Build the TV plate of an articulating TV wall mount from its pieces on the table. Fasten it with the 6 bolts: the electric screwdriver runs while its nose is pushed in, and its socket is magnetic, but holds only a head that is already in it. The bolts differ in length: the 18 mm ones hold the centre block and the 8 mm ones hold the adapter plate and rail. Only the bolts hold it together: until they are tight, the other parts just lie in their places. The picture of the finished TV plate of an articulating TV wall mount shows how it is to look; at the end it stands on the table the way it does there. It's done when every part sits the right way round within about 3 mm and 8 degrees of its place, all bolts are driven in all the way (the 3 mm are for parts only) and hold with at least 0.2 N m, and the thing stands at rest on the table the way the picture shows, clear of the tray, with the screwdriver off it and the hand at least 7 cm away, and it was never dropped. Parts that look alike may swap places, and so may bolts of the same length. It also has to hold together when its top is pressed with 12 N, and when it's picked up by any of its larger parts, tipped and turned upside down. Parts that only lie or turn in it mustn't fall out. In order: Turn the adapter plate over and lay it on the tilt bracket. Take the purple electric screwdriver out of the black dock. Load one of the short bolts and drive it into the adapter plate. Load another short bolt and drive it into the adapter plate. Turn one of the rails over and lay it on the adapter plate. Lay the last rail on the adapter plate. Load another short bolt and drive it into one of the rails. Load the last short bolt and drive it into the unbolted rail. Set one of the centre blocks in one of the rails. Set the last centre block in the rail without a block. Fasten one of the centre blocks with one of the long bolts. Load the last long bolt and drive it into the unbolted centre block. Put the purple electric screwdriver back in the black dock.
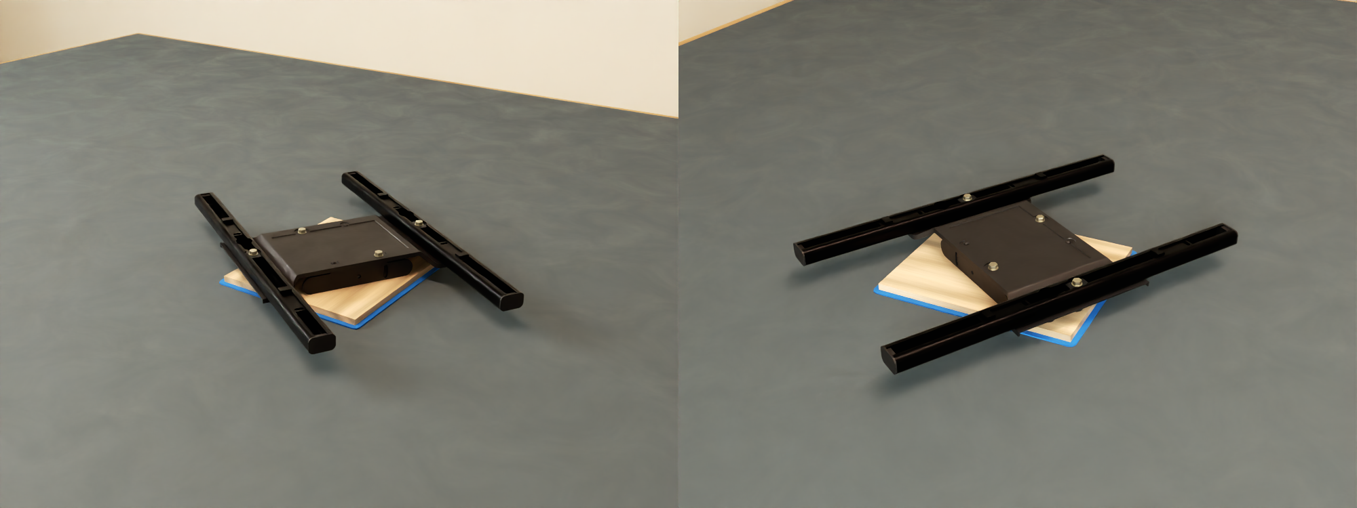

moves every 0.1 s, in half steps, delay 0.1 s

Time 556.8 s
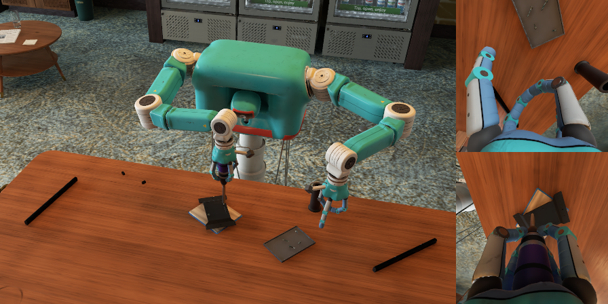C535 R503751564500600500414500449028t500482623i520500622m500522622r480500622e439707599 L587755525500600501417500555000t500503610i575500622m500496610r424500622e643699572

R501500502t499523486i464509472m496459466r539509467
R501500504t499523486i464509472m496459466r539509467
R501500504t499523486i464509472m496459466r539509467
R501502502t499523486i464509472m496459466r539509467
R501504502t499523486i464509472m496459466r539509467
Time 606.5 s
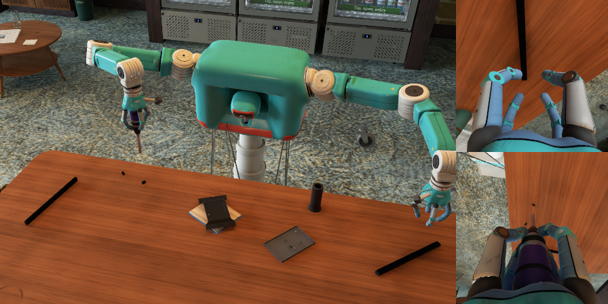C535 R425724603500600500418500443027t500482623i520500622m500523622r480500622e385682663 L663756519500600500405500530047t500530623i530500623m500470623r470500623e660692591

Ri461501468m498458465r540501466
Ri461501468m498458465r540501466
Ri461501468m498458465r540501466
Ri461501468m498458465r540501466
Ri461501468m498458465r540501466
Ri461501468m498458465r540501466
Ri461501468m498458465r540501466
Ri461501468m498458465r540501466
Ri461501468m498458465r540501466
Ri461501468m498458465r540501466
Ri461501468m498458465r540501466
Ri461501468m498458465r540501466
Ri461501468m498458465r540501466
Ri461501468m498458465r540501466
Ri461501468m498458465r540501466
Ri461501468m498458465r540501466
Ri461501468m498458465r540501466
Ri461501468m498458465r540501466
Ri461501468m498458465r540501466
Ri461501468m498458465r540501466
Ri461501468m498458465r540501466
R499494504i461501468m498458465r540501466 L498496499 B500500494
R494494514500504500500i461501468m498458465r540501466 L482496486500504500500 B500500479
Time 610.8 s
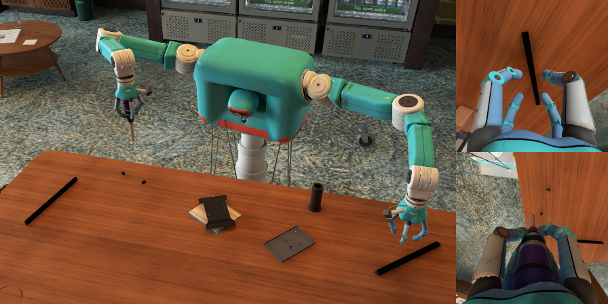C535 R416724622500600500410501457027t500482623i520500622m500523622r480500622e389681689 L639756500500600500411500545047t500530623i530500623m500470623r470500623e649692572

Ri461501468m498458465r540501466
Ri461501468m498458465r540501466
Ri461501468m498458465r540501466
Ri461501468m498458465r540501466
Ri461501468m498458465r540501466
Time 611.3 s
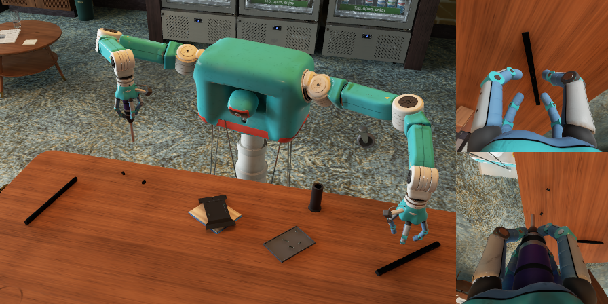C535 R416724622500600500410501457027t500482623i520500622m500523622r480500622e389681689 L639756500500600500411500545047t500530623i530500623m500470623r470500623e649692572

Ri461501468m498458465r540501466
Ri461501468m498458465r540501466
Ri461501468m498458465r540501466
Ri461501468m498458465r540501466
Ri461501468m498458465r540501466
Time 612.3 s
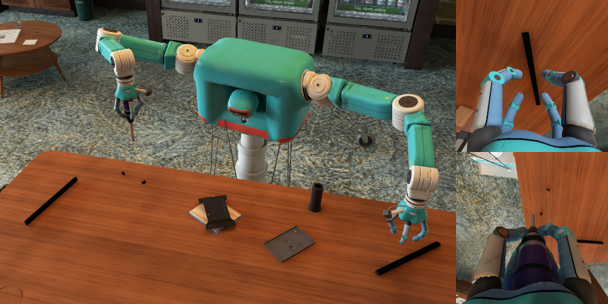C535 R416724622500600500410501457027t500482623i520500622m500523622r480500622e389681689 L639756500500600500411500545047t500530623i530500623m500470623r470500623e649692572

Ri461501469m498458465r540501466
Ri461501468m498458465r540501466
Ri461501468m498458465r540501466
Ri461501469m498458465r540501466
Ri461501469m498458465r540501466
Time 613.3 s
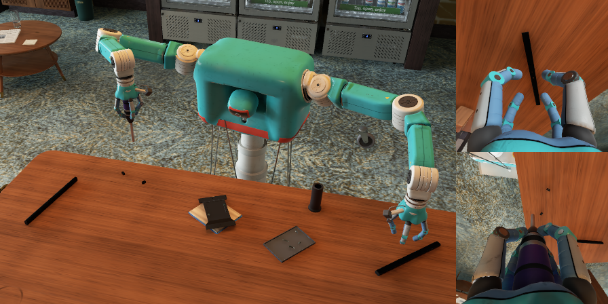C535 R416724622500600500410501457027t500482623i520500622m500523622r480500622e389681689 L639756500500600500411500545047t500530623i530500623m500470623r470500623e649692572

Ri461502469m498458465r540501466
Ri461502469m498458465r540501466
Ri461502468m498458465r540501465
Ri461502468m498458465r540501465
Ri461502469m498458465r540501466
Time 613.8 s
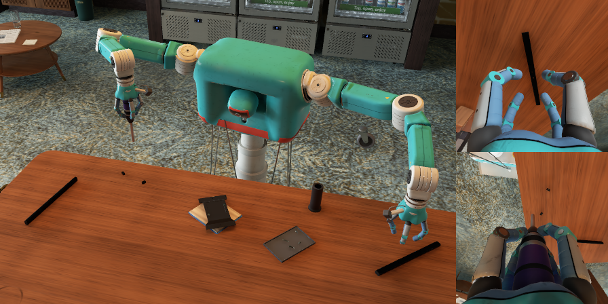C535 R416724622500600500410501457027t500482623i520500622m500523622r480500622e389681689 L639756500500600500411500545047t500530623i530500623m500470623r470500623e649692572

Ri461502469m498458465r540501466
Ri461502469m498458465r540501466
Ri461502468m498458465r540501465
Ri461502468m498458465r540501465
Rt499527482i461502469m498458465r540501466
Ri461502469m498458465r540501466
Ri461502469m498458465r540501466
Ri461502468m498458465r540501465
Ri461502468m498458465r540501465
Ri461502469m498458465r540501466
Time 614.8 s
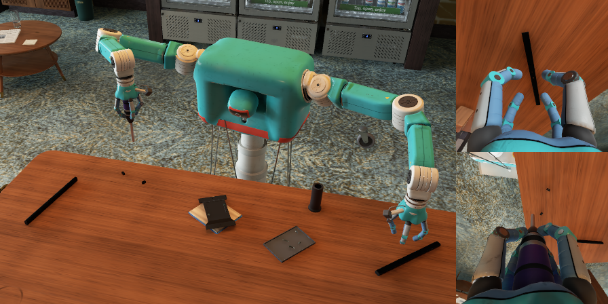C535 R416724622500600500410501457027t500482623i520500622m500523622r480500622e389681689 L639756500500600500411500545047t500530623i530500623m500470623r470500623e649692572

Ri461502469m498458465r540501466
Ri461502469m498458465r540501466
Ri461502468m498458465r540501465
Ri461502468m498458465r540501465 Lt500503501i504500501m500498501r496500501
Ri461502468m498458465r540501465 Lt500514503i518500503m500487503r481500503
Ri461502469m498458465r540501466 Lt500527503i545500498m500471503r460500500
Ri461502469m498458465r540501466 Lt500533500i555500489m500463499r442500487
Ri461502468m498458465r540501465 Lt500529497m500469497r452500483
Ri461502468m498458465r540501465 Lt500518496i521500489
Ri461502468m498458465r540501465 Lt500509498i510500493r489500491
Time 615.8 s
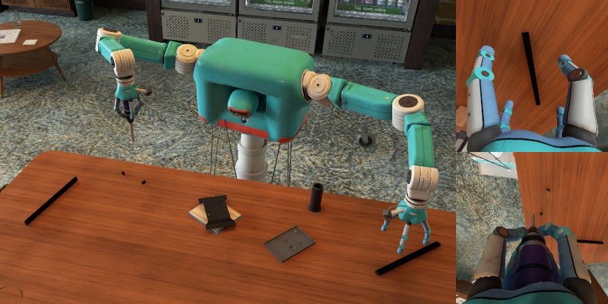C535 R416724622500600500410501457027t500482623i520500622m500523622r480500622e389681689 L639756500500600500411500545107t500560626i577500622m500439626r423500621e649692572

Ri461502469m498458465r540501466 Lt500503499i509500493m500498499
Ri461502469m498458465r540501466 Lr498500498
Ri461502468m498458465r540501465 Lr497500497
Ri461502468m498458465r540501465
Ri461502468m498458465r540501465
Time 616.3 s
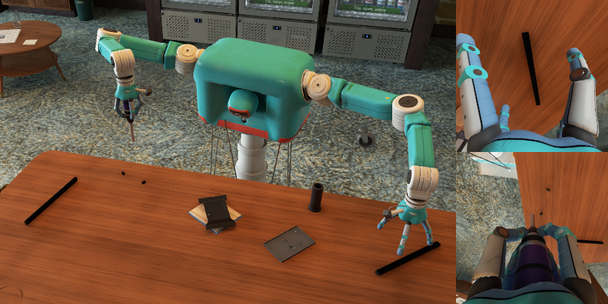C535 R416724622500600500410501457027t500482623i520500622m500523622r480500622e389681689 L639756500500600500411500545126t500573623i596500609m500428623r407500611e649692572

Ri461502469m498458465r540501466
Ri461502469m498458465r540501466 Lt500498500m500502500r497500497
Ri461502468m498458465r540501465 L500498500500492500500t500495502m500506502
Ri461502468m498458465r540501465 L497500497500480500500t500488503i498500501m500516504r499500499
Ri461502468m498458465r540501465 L494500496500470500500t500478504i496500503m500532505r501500501
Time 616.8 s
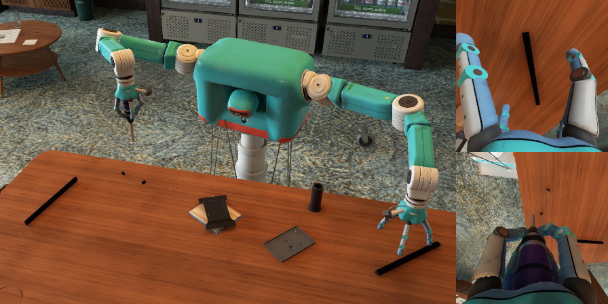C535 R416724622500600500410501457027t500482623i520500622m500523622r480500622e389681689 L639756500500600500411500545126t500572623i596500609m500429623r407500611e649692572

Ri461502468m498458465r540501465 L494500496500466500500t500469502i495500504m500546500r503500502
Ri461502468m498458465r540501465 L493502499500464500500t500473499i495500504m500541495r505500503
Ri461502468m498458465r540501465 L492504497499464498500t500477495i495500504m500534489r505500504
Ri461502468m498458465r540501465 L492502497501464497500t500511497i505500496m500480497r493500494
Ri461502468m498458465r540501465 L494502496502466499500t500513498m500475500
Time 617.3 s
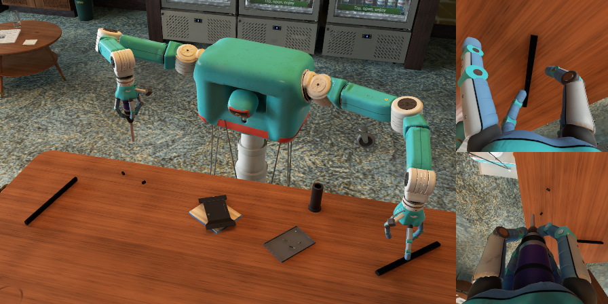C535 R416724622500600500410501457027t500482623i520500622m500523622r480500622e389681689 L637758499500600500401500513039t500534625i590500614m500481623r412500615e648693570

Ri461502468m498458465r540501465 L494502496500466500500t500516499m500470501
Ri461502468m498458465r540501465 L494502496499464498500t500505500m500488500r494500495
Ri461502468m498458465r540501465 L494500496499464498500t500501500m500493500
Ri461502469m498458465r540501466 L494502496500464500500t500501500i501500499m500496500r497500497
Ri461502469m498458465r540501466 L494502496500464500500t500507499m500491499
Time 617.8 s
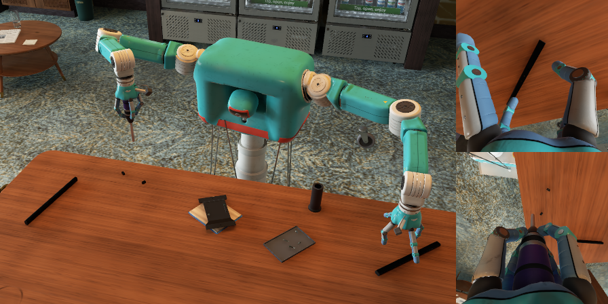C535 R416724622500600500410501457027t500482623i520500622m500523622r480500622e389681689 L635759498502600501402502483081t500549624i596500609m500454623r406500611e646694568

Ri461502469m498458465r540501466 L494502496499466498500t500502499m500497499r499500499
Ri461502469m498458465r540501466 L494500496499466498500t500502500m500497500r497500497
Ri461502469m498458465r540501466 L492500497499464498500t500497500m500502500r497500498
Ri461502469m498458465r540501466 L492502497499464498500t500498500r497500497
Ri461502469m498458465r540501466 L492502497498466501500t500498500r498500498
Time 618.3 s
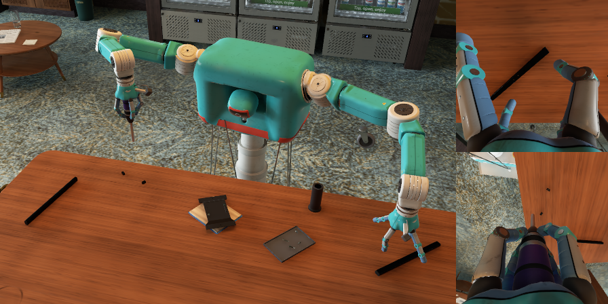C535 R416724622500600500410501457027t500482623i520500622m500523622r480500622e389681689 L633760496502600501415503448090t500552623i596500608m500449623r405500610e644696566

Ri461502469m498458465r540501466 L494502496498466501500t500495500i499500501m500508500r500500499
Ri461502469m498458465r540501466 L494502496499464498500t500483498i496500503m500524497r504500503
Ri461502469m498458465r540501466 L494502496499464498500t500474495i495500504m500537491r505500504
Ri461502469m498458465r540501466 L494502496499466498500t500465487i495500504m500545479r505500504
Ri461502469m498458465r540501466 L494502496499466498500t500508502i503500497m500488503r497500498
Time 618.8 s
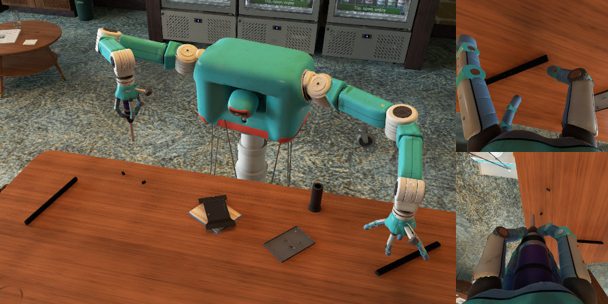C535 R416724622500600500410501457027t500482623i520500622m500523622r480500622e389681689 L630762495503600501437503422051t500535622i593500611m500470621r407500611e643697565

Ri461502469m498458465r540501466 L494502496499464498500t500513505m500480508r496500497
Ri461502469m498458465r540501466 L492502497500464500500t500520506m500471510r496500497
Ri461502469m498458465r540501466 L492500497500464500500t500501501m500492502
Ri461502469m498458465r540501466 L495500498499464498500t500501500i501500500m500496500r499500499
Ri461502469m498458465r540501466 L495502498499466498500t500507501m500502500
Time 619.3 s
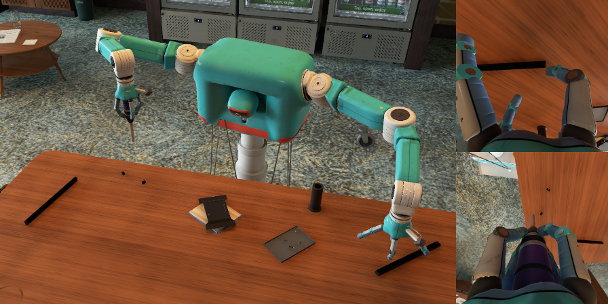C535 R416724622500600500410501457027t500482623i520500622m500523622r480500622e389681689 L628763494503600502466503406060t500537623i596500608m500464623r404500609e641699563

Ri461502469m498458465r540501466 L492502497499466498500t500515500
Ri461502469m498458465r540501466 L492502497499464498500t500504500m500503500
Ri461502469m498458465r540501466 L494502496497464499500t500492499m500503500
Ri461502469m498458465r540501466 L494502496497466499500m500504500
Ri461502469m498458465r540501466 L492502497499466498500t500488499m500504500
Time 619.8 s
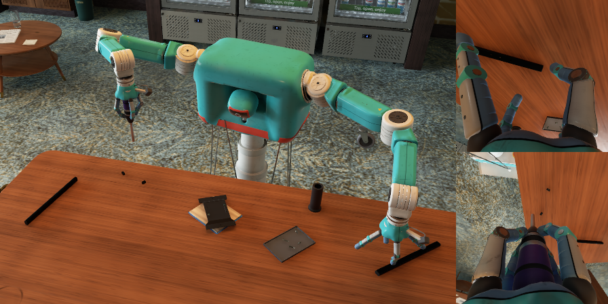C535 R416724622500600500410501457027t500482623i520500622m500523622r480500622e389681689 L626765493504600503500503400063t500542624i596500609m500466623r404500608e639700562

Ri461502469m498458465r540501466 L492502497499464498500t500496499m500508498r501500501
Ri461502469m498458465r540501466 L494502496499464498500t500487496i498500502m500521492r504500504
Rt499527483i461502469m498458465r540501466 L494502496499464498500t500479491i495500504m500533483r505500504
Rt499527483i461502469m498458465r540501466 L494512496497468499500t500477490i494500505m500531483r505500504
Ri461502469m498458465r540501466 L495526498497472499500t500477488i494500504m500527481r505500504
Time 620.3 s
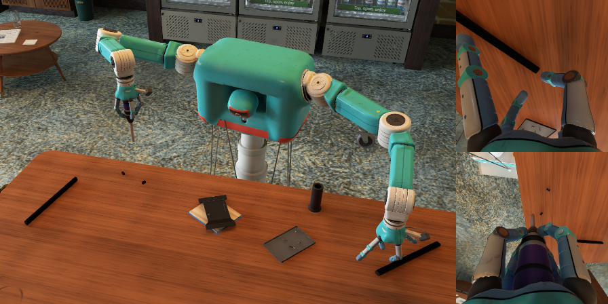C535 R416724622500600500410501457027t500482623i520500622m500523622r480500622e389681689 L624766491505600503534502406023t500523619i594500610m500487616r406500611e636701560

Ri461502469m498458465r540501466 L497534499499482498500t500512508i498500501m500478513r501500501
Ri461502469m498458465r540501466 L498534501t500514509i506500495r494500495
Ri461502469m498458465r540501466 L499524503500498500500r494500495
Ri461502469m498458465r540501466 L501508502t500504502
Ri461502469m498458465r540501466
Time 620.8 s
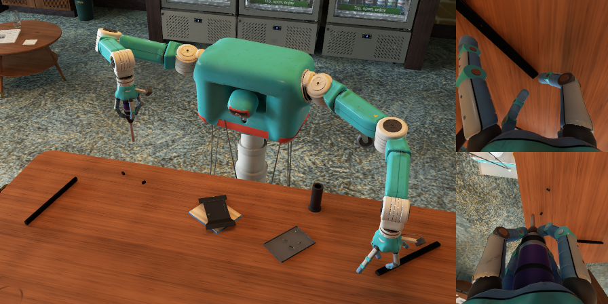C535 R416724622500600500410501457027t500482623i520500622m500523622r480500622e389681689 L623775491506600503547500412030t500524623i594500610m500480622r406500610e634705559

Ri461502469m498458465r540501466 L501496502
Ri461502469m498458465r540501466
Ri461502469m498458465r540501466
Ri461502469m498458465r540501466
Ri461502469m498458465r540501466
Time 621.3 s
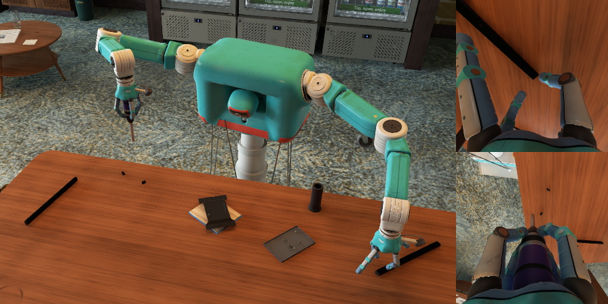C535 R416724622500600500410501457027t500482623i520500622m500523622r480500622e389681689 L623775491505600503547500412035t500524623i596500609m500476623r404500609e634706559

Ri461502469m498458465r540501466
Ri461502469m498458465r540501466
Ri461502469m498458465r540501466
Ri461502469m498458465r540501466
Ri461502469m498458465r540501466
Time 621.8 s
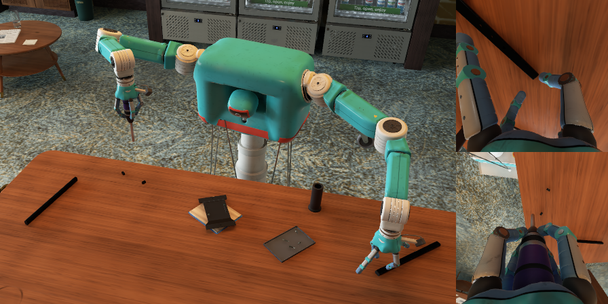C535 R416724622500600500410501457027t500482623i520500622m500523622r480500622e389681689 L623775491505600503547500412035t500524623i596500609m500476623r404500609e634706559

Ri461502469m498458465r540501466
Ri461502469m498458465r540501466
Ri461502469m498458465r540501466
Ri461502469m498458465r540501466
Ri461502469m498458465r540501466
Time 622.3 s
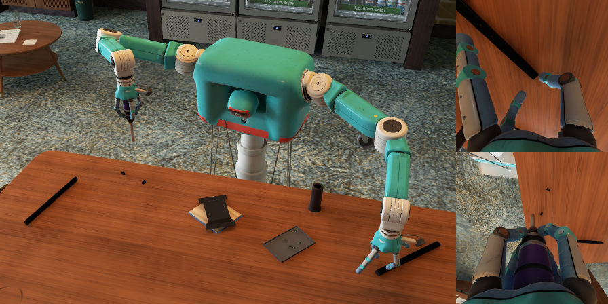C535 R416724622500600500410501457027t500482623i520500622m500523622r480500622e389681689 L623775491505600503547500412035t500524623i596500609m500476623r404500609e634706559

Ri461502469m498458465r540501466
Ri461502469m498458465r540501466
Ri461502469m498458465r540501466
Ri461502469m498458465r540501466
Ri461502469m498458465r540501466
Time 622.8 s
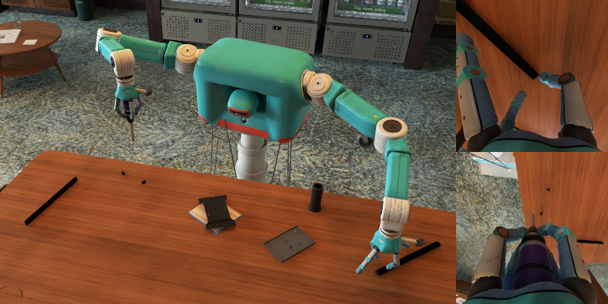C535 R416724622500600500410501457027t500482623i520500622m500523622r480500622e389681689 L623775491505600503547500412035t500524623i596500609m500476623r404500609e634706559

Ri461502469m498458465r540501466
Ri461502469m498458465r540501466
Ri461502469m498458465r540501466
Ri461502469m498458465r540501466
Ri461502469m498458465r540501466
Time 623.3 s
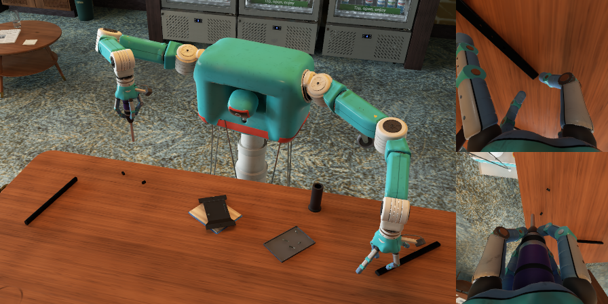C535 R416724622500600500410501457027t500482623i520500622m500523622r480500622e389681689 L623775491505600503547500412035t500524623i596500609m500476623r404500609e634706559

Ri461502469m498458465r540501466
Ri461502469m498458465r540501466
Ri461502469m498458465r540501466
Ri461502469m498458465r540501466
Rt499527483i461502469m498458465r540501466
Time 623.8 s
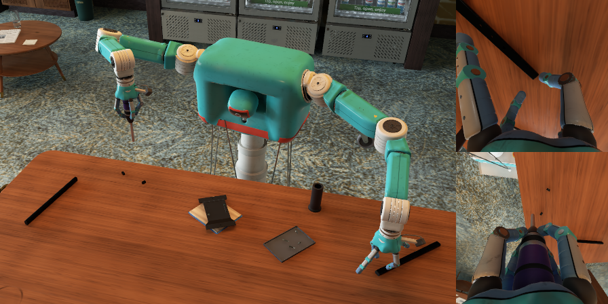C535 R416724622500600500410501457027t500482623i520500622m500523622r480500622e389681689 L623775491505600503547500412035t500524623i596500609m500476623r404500609e634706559

Rt499527483i461502469m498458465r540501466
Rt499527483i461502469m498458465r540501466
Ri461502469m498458465r540501466
Ri461502469m498458465r540501466
Ri461502469m498458465r540501466
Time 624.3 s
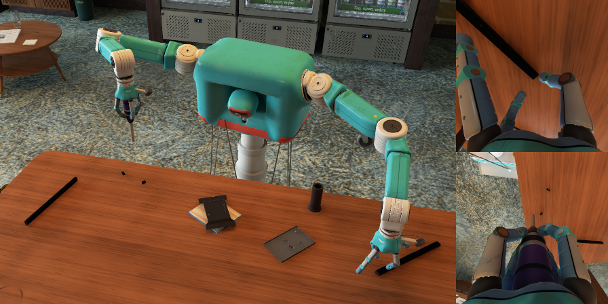C535 R416724622500600500410501457027t500482623i520500622m500523622r480500622e389681689 L623775491505600503547500412035t500524623i596500609m500476623r404500609e634706559

Ri461502469m498458465r540501466
Ri461502469m498458465r540501466
Ri461502469m498458465r540501466
Ri461502469m498458465r540501466
Ri461502469m498458465r540501466
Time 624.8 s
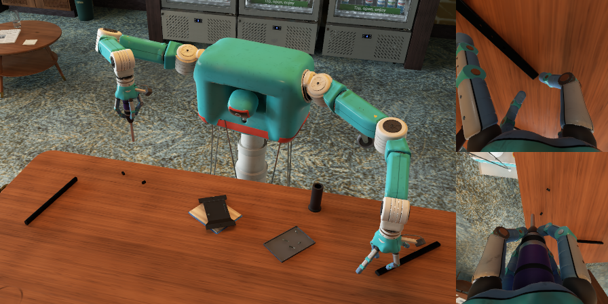C535 R416724622500600500410501457027t500482623i520500622m500523622r480500622e389681689 L623775491505600503547500412035t500524623i596500609m500476623r404500609e634706559

Ri461502469m498458465r540501466
Ri461502469m498458465r540501466
Rt499527483i461502469m498458465r540501466
Rt499527483i461502469m498458465r540501466
Rt499527483i461502469m498458465r540501466
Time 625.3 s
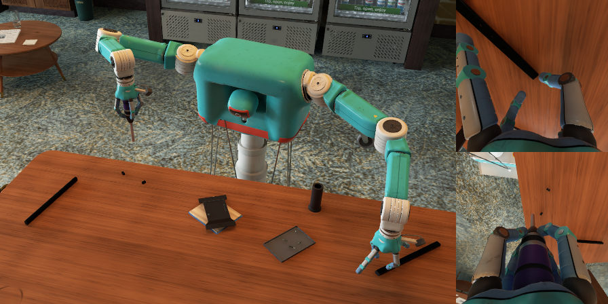C535 R416724622500600500410501457027t500482623i520500622m500523622r480500622e389681689 L623775491505600503547500412035t500524623i596500609m500476623r404500609e634706559

Ri461502469m498458465r540501466
Ri461502469m498458465r540501466
Ri461502469m498458465r540501466
Rt499527483i461502469m498458465r540501466 L501498502
Rt499527483i461502469m498458465r540501466 L501508502
Rt499527483i461502469m498458465r540501466 L503520501
Rt499527483i461502469m498458465r540501466 L503532501
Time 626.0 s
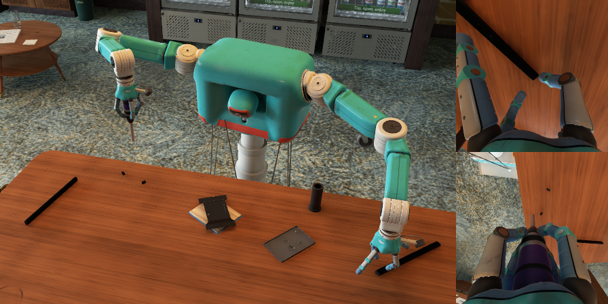C535 R416724622500600500410501457027t500482623i520500622m500523622r480500622e389681689 L623777491505600503547500412035t500524623i596500609m500476623r404500609e634706559

Rt499527483i461502469m498458465r540501466 L503536503498502501500
Rt499527483i461502469m498458465r540501466 L502532504
Rt499527483i461502469m498458465r540501466 L501522502
Rt499527483i461502469m498458465r540501466
Rt499527483i461502469m498458465r540501466 L501500502
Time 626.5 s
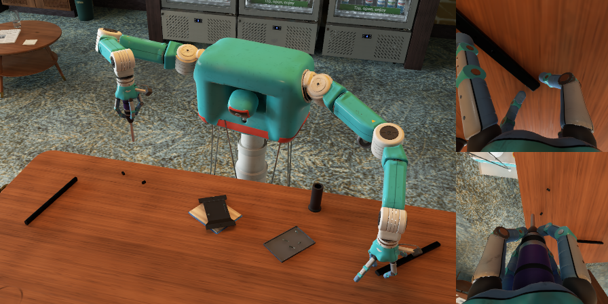C535 R416724622500600500410501457027t500482623i520500622m500523622r480500622e389681689 L624785491505600503546500411035t500524623i596500609m500476623r404500609e633711558

Rt499527483i461502469m498458465r540501466
Rt499527483i461502469m498458465r540501466
Rt499527483i461502469m498458465r540501466
Ri461502469m498458465r540501465
Ri461502469m498458465r540501465
Rt499527483i461502469m498458465r540501466
Rt499527483i461502469m498458465r540501466
Rt499527483i461502469m498458465r540501466 L502500499
Ri461502469m498458465r540501465 L502502499
Ri461502469m498458465r540501465 L500502500
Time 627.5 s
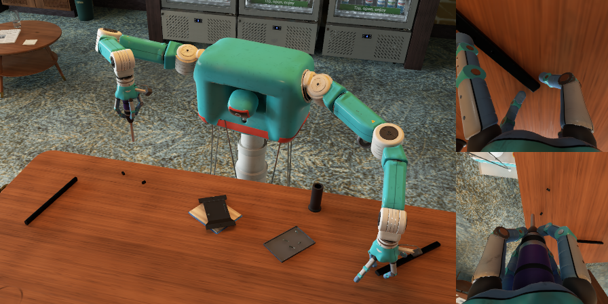C535 R416724622500600500410501457027t500482623i520500622m500523622r480500622e389681689 L624786491505600503546500411035t500524623i596500609m500476623r404500609e633711558

Ri461502469m498458465r540501465 L501502502
Rt499527483i461502469m498458465r540501466 L501504502
Rt499527483i461502469m498458465r540501466 L501504502
Ri461502469m498458465r540501465 L503502501
Ri461502469m498458465r540501465 L501498502m500499500
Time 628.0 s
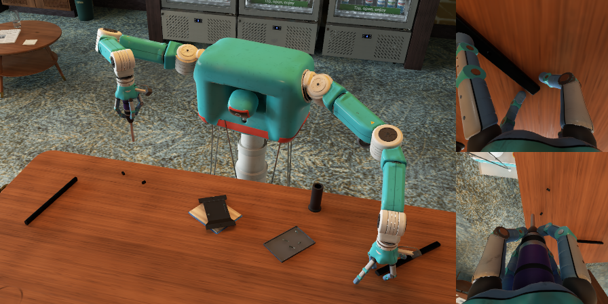C535 R416724622500600500410501457027t500482623i520500622m500523622r480500622e389681689 L624787491505600503546500411035t500524623i596500609m500476623r404500609e632712558

Ri461502469m498458465r540501465 Lt500501500
Ri461502469m498458465r540501465
Ri461502469m498458465r540501465
Ri461502469m498458465r540501465
Ri461502469m498458465r540501465 Lm500498501
Ri461502469m498458465r540501465 Lt500501501
Ri461502469m498458465r540501465
Ri461502469m498458465r540501465
Ri461502469m498458465r540501465 Lm500498501
Ri461502469m498458465r540501465 L503496501
Ri461502469m498458465r540501465
Ri461502469m498458465r540501465
Ri461502469m498458465r540501465
Ri461502469m498458465r540501465 L500496500
Ri461502469m498458465r540501465
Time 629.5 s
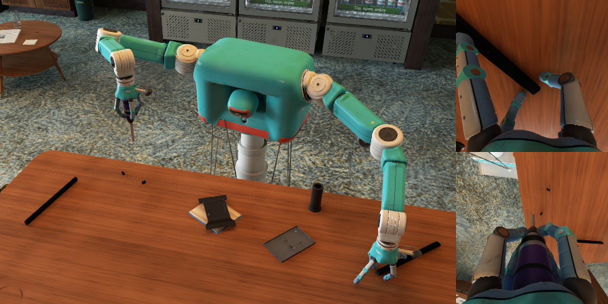C535 R416724622500600500410501457027t500482623i520500622m500523622r480500622e389681689 L624787491505600503546500411037t500525624i596500609m500475624r404500609e632712558

Ri461502469m498458465r540501465 Lt500500499
Ri461502469m498458465r540501465
Ri461502469m498458465r540501465
Ri461502469m498458465r540501465
Ri461502469m498458465r540501465
Ri461502469m498458465r540501465 Lt500496500m500506499
Ri461502469m498458465r540501465
Ri461502469m498458465r540501465 Lm500506500
Ri461502469m498458465r540501465 Lt500496500m500505500
Ri461502469m498458465r540501465 Lt500496500m500505500
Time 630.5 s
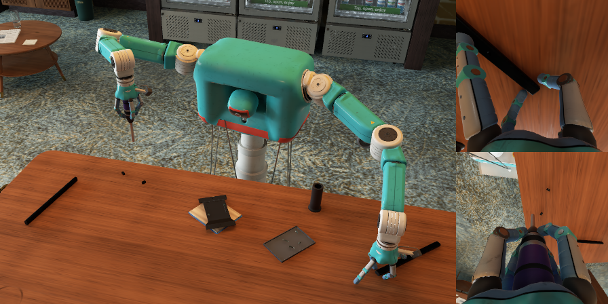C535 R416724622500600500410501457027t500482623i520500622m500523622r480500622e389681689 L624787491505600503546500411028t500521623i596500609m500480623r404500609e632712558

Ri461502469m498458465r540501465 Lt500496501m500506500
Ri461502469m498458465r540501465 Lt500496501m500505500
Ri461502469m498458465r540501465 Lt500496500m500506500
Ri461502469m498458465r540501465 Lt500494500m500506500
Ri461502469m498458465r540501465 Lt500498499m500503499
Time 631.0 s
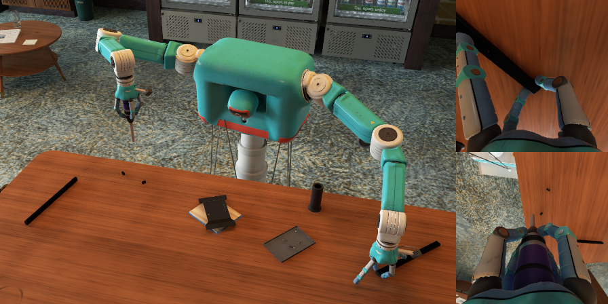C535 R416724622500600500410501457027t500482623i520500622m500523622r480500622e389681689 L624787491505600503546500411016t500516624i596500609m500486624r404500609e632712558

Ri461502469m498458465r540501465 Lt500495497i498500502m500508495r501500501
Ri461502469m498458465r540501465 L503498501i496500504r504500503
Ri461502469m498458465r540501465 Lt500493497i495500504m500509496r505500504
Ri461502469m498458465r540501465 Li495500504r505500504
Ri461502469m498458465r540501465 Li496500503r505500504
